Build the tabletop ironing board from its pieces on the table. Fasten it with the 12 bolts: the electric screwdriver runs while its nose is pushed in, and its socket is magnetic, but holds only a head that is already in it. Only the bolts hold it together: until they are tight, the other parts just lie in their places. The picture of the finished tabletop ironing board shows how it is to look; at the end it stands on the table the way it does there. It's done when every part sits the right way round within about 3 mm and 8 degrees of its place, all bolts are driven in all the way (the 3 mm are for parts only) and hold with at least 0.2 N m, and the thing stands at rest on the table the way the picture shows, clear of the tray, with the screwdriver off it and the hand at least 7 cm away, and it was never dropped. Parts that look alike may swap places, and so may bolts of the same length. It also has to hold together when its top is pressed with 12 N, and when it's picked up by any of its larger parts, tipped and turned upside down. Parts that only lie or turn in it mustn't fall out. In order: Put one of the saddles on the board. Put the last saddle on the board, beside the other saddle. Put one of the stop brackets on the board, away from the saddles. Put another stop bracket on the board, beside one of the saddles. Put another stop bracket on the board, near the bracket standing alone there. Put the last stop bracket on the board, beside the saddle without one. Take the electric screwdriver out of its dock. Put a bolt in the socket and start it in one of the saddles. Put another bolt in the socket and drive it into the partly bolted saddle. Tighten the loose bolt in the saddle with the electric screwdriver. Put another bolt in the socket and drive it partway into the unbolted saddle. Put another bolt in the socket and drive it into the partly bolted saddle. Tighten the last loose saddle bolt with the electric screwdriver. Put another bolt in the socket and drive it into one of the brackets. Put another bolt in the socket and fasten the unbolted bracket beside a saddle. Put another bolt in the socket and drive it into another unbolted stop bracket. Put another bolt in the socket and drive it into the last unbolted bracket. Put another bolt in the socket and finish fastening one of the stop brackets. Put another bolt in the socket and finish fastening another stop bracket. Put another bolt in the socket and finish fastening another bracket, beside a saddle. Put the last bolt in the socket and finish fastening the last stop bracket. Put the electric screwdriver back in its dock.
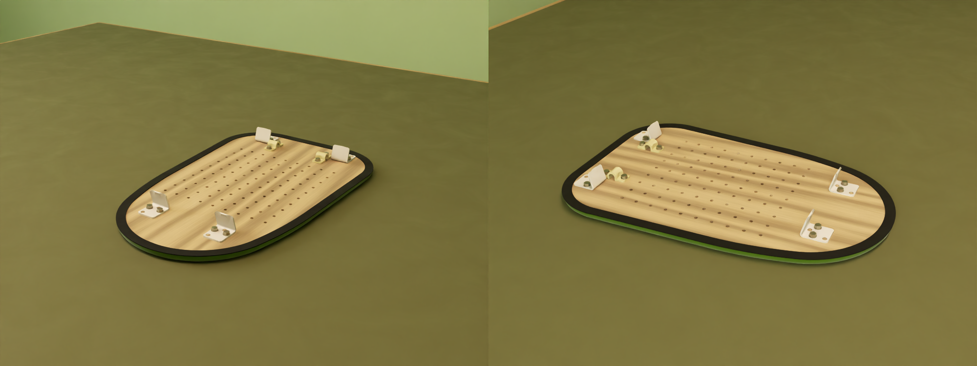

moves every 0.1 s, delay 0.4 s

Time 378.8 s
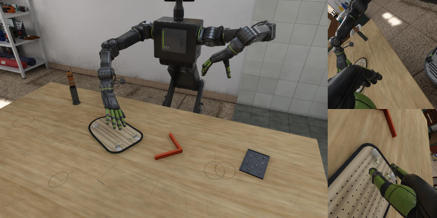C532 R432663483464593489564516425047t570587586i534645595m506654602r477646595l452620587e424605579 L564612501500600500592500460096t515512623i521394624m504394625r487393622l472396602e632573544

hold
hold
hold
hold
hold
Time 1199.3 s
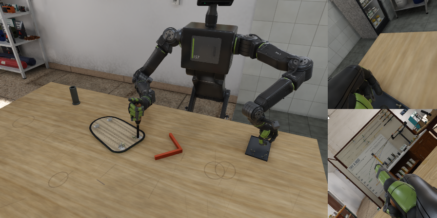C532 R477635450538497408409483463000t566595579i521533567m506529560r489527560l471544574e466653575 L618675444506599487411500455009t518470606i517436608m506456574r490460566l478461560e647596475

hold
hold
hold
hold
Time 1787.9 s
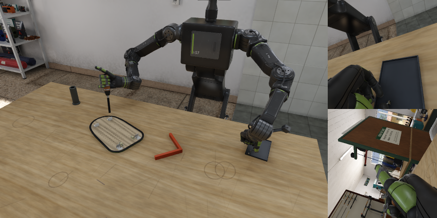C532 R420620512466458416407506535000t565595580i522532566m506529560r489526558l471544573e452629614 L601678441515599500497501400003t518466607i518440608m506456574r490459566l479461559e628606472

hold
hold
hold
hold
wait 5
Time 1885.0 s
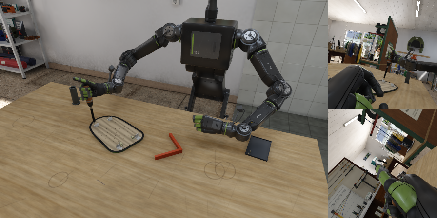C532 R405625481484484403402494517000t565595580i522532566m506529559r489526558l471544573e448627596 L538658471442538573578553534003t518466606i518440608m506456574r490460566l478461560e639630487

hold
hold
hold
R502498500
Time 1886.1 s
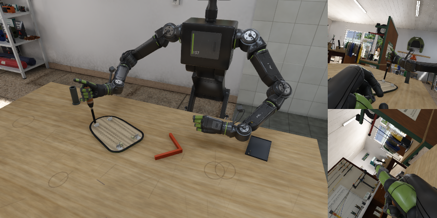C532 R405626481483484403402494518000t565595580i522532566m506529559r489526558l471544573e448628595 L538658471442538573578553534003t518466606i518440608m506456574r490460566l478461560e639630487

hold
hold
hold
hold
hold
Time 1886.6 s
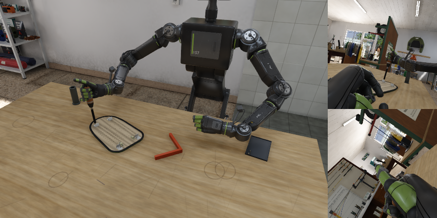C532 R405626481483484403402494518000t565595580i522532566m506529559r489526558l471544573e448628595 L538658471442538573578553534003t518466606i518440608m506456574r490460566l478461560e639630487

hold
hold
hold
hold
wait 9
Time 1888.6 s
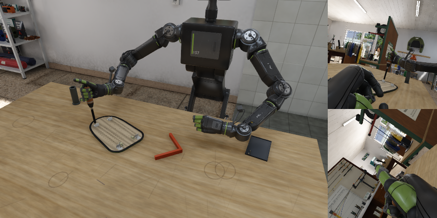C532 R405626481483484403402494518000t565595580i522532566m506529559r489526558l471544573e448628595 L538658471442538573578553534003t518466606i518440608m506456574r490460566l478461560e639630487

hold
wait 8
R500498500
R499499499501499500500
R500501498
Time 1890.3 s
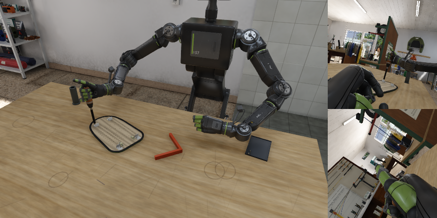C532 R405627480484485402402494517000t565595580i522532566m506529559r489526558l471544573e448628595 L538658471442538573578553534003t518466606i518440608m506456574r490460566l478461560e639630487

hold
hold
hold
hold
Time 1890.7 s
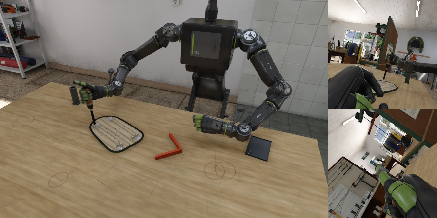C532 R405629480484485402402494517000t565595580i522532566m506529559r489526558l471544573e448629594 L538658471442538573578553534003t518466606i518440608m506456574r490460566l478461560e639630487

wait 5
R502500500
R502502499
hold
R502501500
hold
hold
hold
hold
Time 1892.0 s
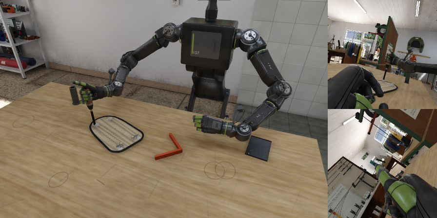C532 R405629479484486402402494517000t565595580i522532566m506529559r489526558l471544573e449629594 L538658471442537573578553534003t518466606i518440608m506456574r490460566l478461560e639630487

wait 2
R501499501
R501496502
R500494502
R500491502
R501492501
R501494501
R501496501
hold
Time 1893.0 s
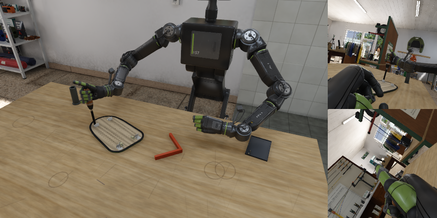C532 R405628480484486402402494517000t565595580i522532566m506529559r489526558l471544573e448628594 L538658471442538573578553534003t518466606i518440608m506456574r490460566l478461560e639630486

hold
R502498501
hold
hold
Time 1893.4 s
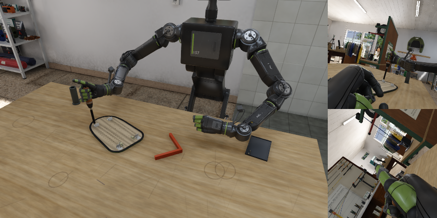C532 R405627480484485402402494517000t565595580i522532566m506529559r489526558l471544573e448628595 L538658471442538573578553534003t518466606i518440608m506456574r490460566l478461560e639630487

hold
hold
hold
hold
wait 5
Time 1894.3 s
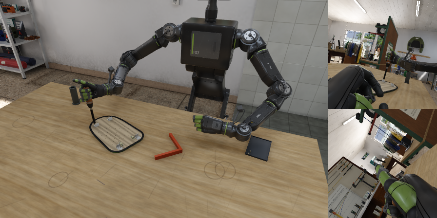C532 R405627480484485402402494517000t565595580i522532566m506529559r489526558l471544573e448628595 L538658471442538573578553534003t518466606i518440608m506456574r490460566l478461560e639630487

hold
hold
hold
hold
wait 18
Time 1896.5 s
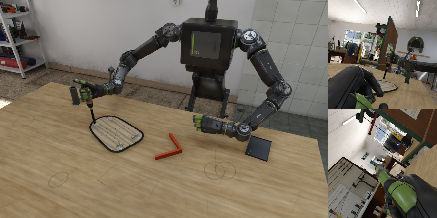C532 R405627480484485402402494517000t565595580i522532566m506529559r489526558l471544573e448628595 L538658471442538573578553534003t518466606i518440608m506456574r490460566l478461560e639630487

hold
hold
hold
hold
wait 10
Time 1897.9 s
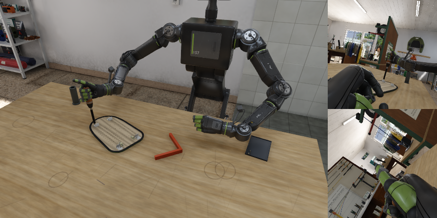C532 R405627480484485402402494517000t565595580i522532566m506529559r489526558l471544573e448628595 L538658471442538573578553534003t518466606i518440608m506456574r490460566l478461560e639630487

hold
hold
hold
hold
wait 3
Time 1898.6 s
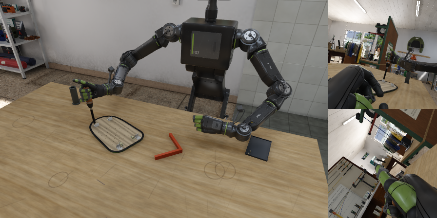C532 R405627480484485402402494517000t565595580i522532566m506529559r489526558l471544573e448628595 L538658471442538573578553534003t518466606i518440608m506456574r490460566l478461560e639630487

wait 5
R501499500
R501501500
R502503500
R502503500
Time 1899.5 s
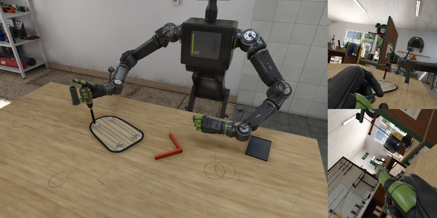C532 R405627480484485402402494517000t565595580i522532566m506529559r489526558l471544573e448628595 L538658471442538573578553534003t518466606i518440608m506456574r490460566l478461560e639630487

hold
hold
hold
hold
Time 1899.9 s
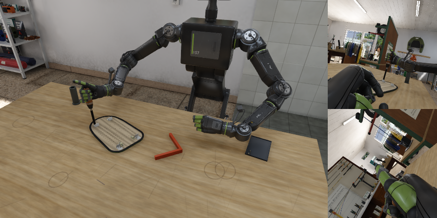C532 R405628479484485402402495517000t565595580i522532566m506529559r489526558l471544573e448629594 L538658471442538573578553534003t518466606i518440608m506456574r490460566l478461560e639630487

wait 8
R502500501
R502503500
R502503500
hold
hold
hold
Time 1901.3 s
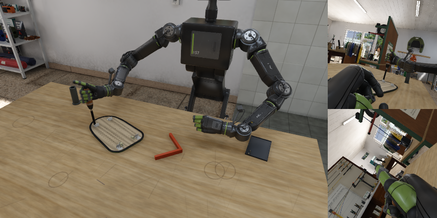C532 R405629480484485402402494517000t565595580i522532566m506529559r489526558l471544573e449629594 L538658471442538573578553534003t518466606i518440608m506456574r490460566l478461560e639630487

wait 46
L502499500
R501500501500500500500 L508500496497502498500
R501502502 L517501490492505496500t500501500i500499500
R502504502499500500500 L527502482487508494500
R503507502499500500500 L535504478483511492500i500498500
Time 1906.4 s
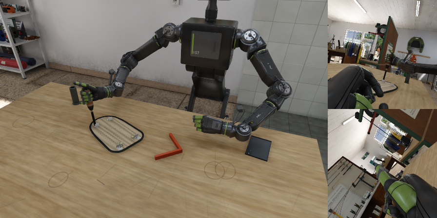C532 R405630479484485402402494517000t565595580i522532566m506529559r489526558l471544573e449630594 L538658471442538573578553534003t518466606i518440608m506456574r490460566l478461560e639630487

R503509501499500500500 L539504475480513490500t500501500
R503509501498500500500 L540505475479513490500t500501500
R502509501 L540506476480513490500t500501500
R502511501498500499500 L540506477480514489500t500502500i499499500
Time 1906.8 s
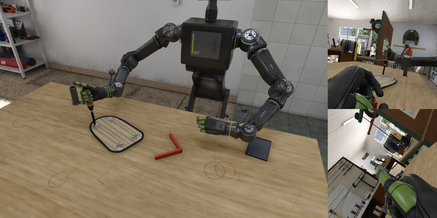C532 R405630480484484403402494517000t565595580i522532566m506529559r489526558l471544573e450630594 L547659465451551571583552520004t517467606i518439608m506456574r490460566l478461560e640624482

R502512501 L540505477479514489500
R502513501497500499500 L539504477479514490500i499498500
R502514501 L540505477479513490500t500501500i500499500
L540506477480513490500t500501500i500499500
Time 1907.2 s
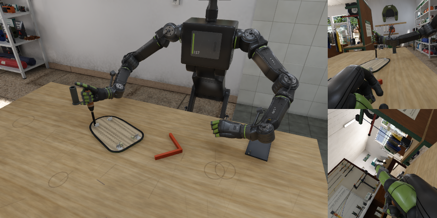C532 R406631480484483403402494518000t565595580i522532566m506529559r490526558l471544573e450631594 L565663454473576558591541489006t517468606i518438608m506456574r490460566l478461560e639615478

L538508478481513490500
R501514500 L532510479482511490500
L520514487488507493500
L507518495495503497500
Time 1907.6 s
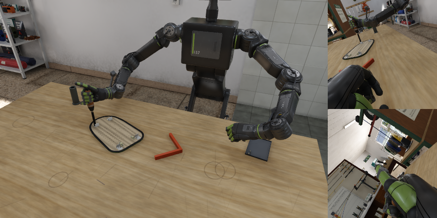C532 R406631481483482403402494518000t565595580i522532566m506529559r490526558l472544573e450632594 L584666443494594534590520461009t517470606i518436608m506456574r490460566l478461560e640608476

R501513500498499499500 L499513499
L498505500
hold
R501513501
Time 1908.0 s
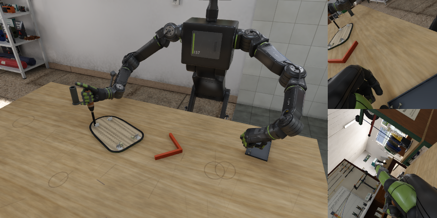C532 R406631481483482403402493518000t565595580i522532566m506529559r490526558l472544573e450632594 L596672434507599514585501447009t517470606i518436608m506456574r490460566l478461560e641606475

hold
R501513500
hold
R502513500498500499500
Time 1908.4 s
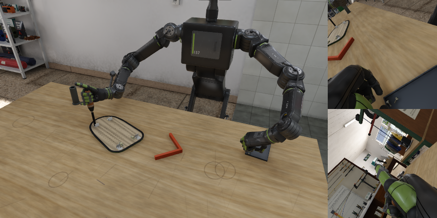C532 R406631480484482403402494517000t565595580i522532566m506529559r490526558l472544573e450631594 L596675434508599513585501447009t517470606i518436608m506456574r490460566l478461560e640607475

Re503504496
R501512500
hold
hold
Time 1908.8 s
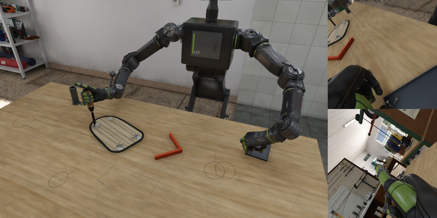C532 R406632480484483403402494517000t565595580i522532566m506529560r490526558l472544573e450632593 L596675434508599513585501447009t517470606i518436608m506456574r490460566l478461560e640607475

hold
hold
hold
hold
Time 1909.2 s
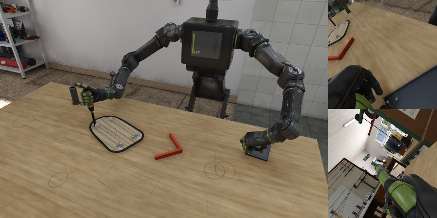C532 R406632480484483403402494517000t565595580i522532566m506529560r490526558l472544573e450631593 L596675434508599513585501447009t517470606i518436608m506456574r490460566l478461560e640607475

hold
hold
hold
hold
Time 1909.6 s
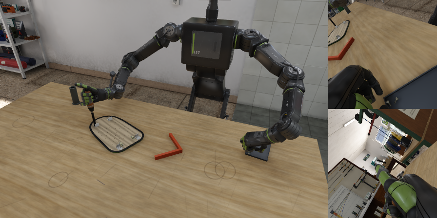C532 R406632480484483403402494517000t565595580i522532566m506529560r490526558l472544573e450631593 L596675434508599513585501447009t517470606i518436608m506456574r490460566l478461560e640607475

R501511501
R501510501
R501506500499500499500
R501500499501500499500
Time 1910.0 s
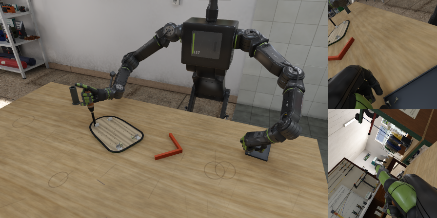C532 R406632480484483403402494517000t565595580i522532566m506529560r490526558l471544573e450631593 L596675434508599513585501447009t517470606i518436608m506456574r490460566l478461560e640607475

R501497500501500499500
R501497501500500500500
R501498502
R501499502
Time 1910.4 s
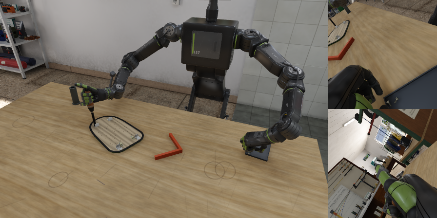C532 R406632480484484403402494517000t565595580i522532566m506529560r490526558l471544573e449630594 L596675434508599514585501447009t517470606i518436608m506456574r490460566l478461560e640607475

R501508503497500500500
R502517504494500500500
R502516503
R502514500499500499500
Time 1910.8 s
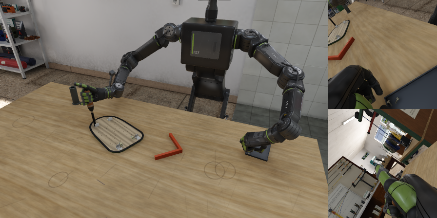C532 R405631479484485402402494517000t565595580i522532566m506529560r489526558l471544573e449630594 L596675434508599514585500447009t517470606i518436608m506456574r490460566l478461560e641607475

R500513499
R500511499499500499500
R500507499500500499500 L498499500
R500502499501500499500
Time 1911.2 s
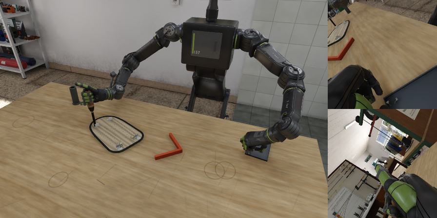C532 R406632481484481403402493517000t565595580i522532566m506529560r490526558l472544573e450632593 L596674434508599513585501447009t517470606i518436608m506456574r490460566l478461560e640607475

R500498499501500499500
R500496501
R501497502500500500500
hold
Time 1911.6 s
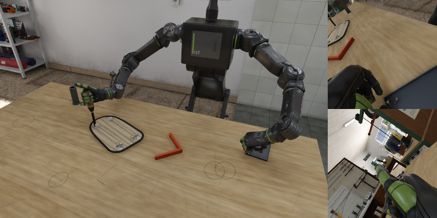C532 R406632480484484403402494517000t565595580i522532566m506529560r490526558l471544573e450631594 L596675434508599514585501447009t517470606i518436608m506456574r490460566l478461560e640607475

hold
hold
hold
hold
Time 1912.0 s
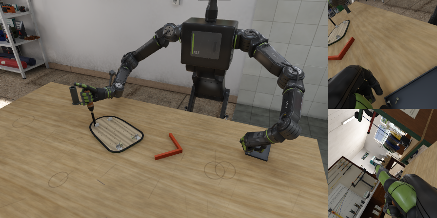C532 R405631479484485402402494517000t565595580i522532566m506529560r489526558l471544574e449630594 L595675434508599514585500447009t517470606i518436608m506456574r490460566l478461560e641607475

hold
hold
hold
hold
